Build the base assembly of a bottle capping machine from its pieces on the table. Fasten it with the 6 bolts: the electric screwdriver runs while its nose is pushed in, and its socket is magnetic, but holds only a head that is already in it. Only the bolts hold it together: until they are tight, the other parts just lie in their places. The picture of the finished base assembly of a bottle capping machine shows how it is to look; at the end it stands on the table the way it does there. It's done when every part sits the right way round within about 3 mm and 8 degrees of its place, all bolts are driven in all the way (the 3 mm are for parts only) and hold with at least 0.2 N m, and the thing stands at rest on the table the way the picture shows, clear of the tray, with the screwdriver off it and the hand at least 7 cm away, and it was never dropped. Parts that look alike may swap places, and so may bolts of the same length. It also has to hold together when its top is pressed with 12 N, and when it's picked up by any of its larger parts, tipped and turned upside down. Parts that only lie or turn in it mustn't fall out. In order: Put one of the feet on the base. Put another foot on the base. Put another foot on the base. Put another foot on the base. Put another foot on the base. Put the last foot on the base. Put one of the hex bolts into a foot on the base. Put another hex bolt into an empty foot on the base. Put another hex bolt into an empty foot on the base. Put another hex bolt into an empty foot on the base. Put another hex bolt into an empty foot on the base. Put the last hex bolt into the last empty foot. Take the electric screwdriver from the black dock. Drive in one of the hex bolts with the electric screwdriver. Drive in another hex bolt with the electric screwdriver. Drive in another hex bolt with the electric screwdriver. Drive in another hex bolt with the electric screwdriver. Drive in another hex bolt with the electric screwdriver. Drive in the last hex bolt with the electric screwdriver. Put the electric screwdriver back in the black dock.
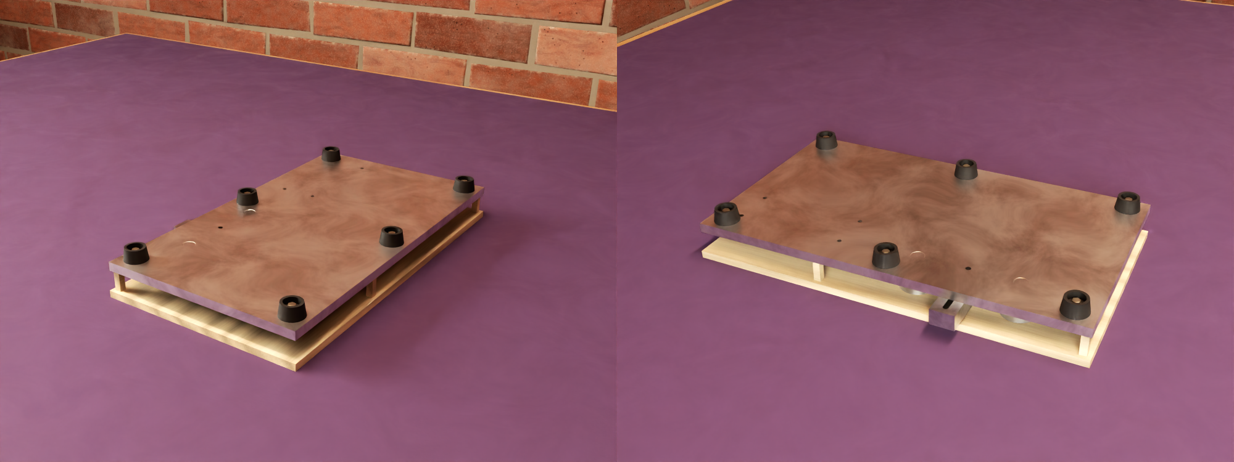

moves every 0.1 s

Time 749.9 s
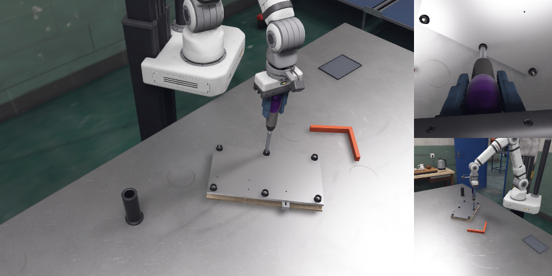C546 R549680448492600501408493460034e514568517

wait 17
R500502500
R500503500
R500504500
R500504500
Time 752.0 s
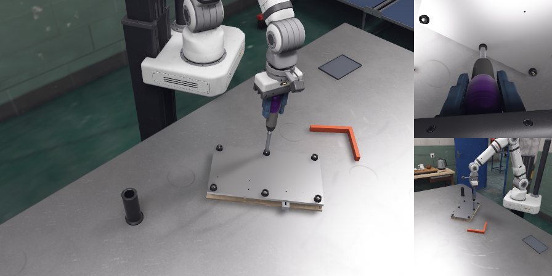C546 R549680448492600501408493460034e514568517

R500504500
R500504500
R500505500
hold
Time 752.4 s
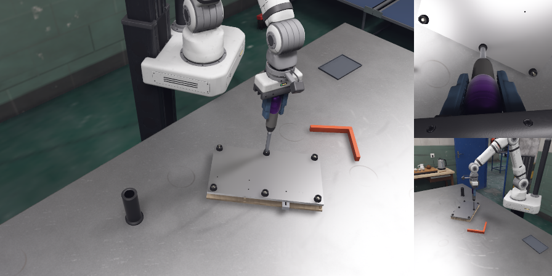C546 R549681448492600501408493460034e514568517

hold
R500504500
R500505500
hold
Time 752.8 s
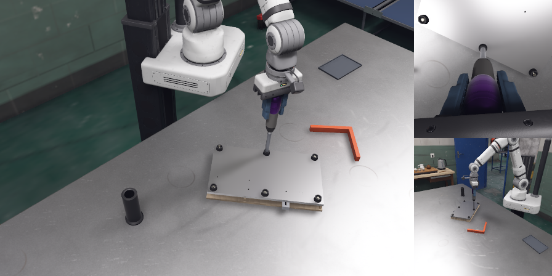C546 R549681448492600501408493460034e514568517

hold
hold
R500505500
hold
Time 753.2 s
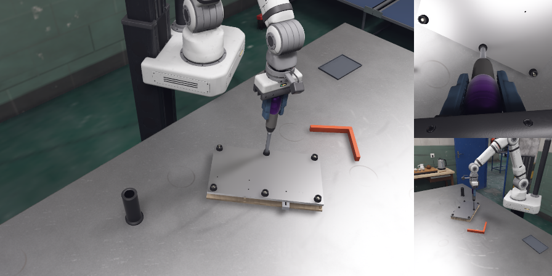C546 R549681448492600501408493460034e515568517

hold
R500505500
hold
hold
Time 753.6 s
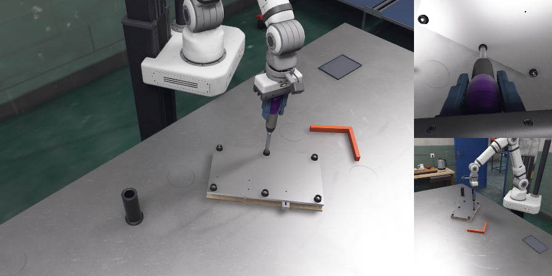C546 R549681448492600501408493460034e515568516

R500505500
hold
R500506500
R500505500
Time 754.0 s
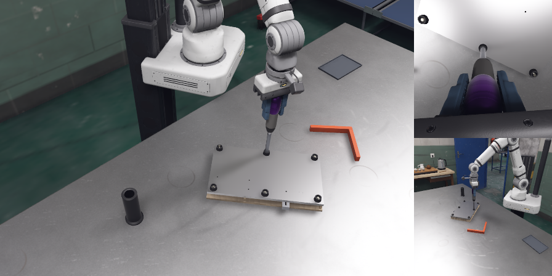C546 R549681448492600501408493460034e515568516

hold
hold
R500505500
hold
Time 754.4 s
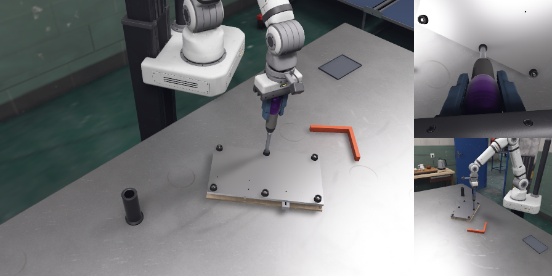C546 R549681448492600501408493460034e515568516

R500505500
hold
hold
R500505500
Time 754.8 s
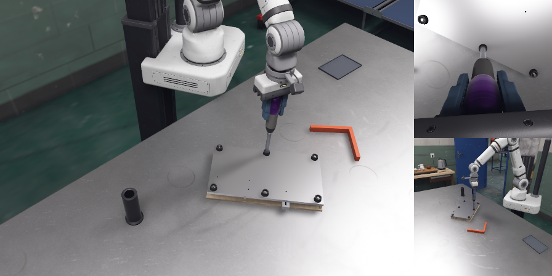C546 R549681448492600501408493460034e515568516

hold
R500506500
hold
R500505500
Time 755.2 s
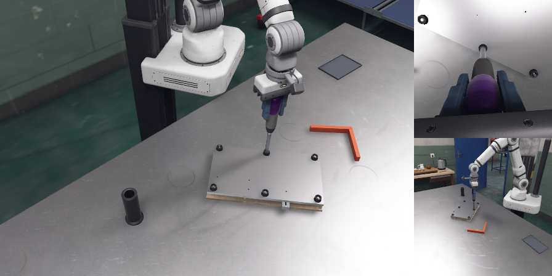C546 R549682448492600501408493460034e515568516

hold
hold
hold
R500505500
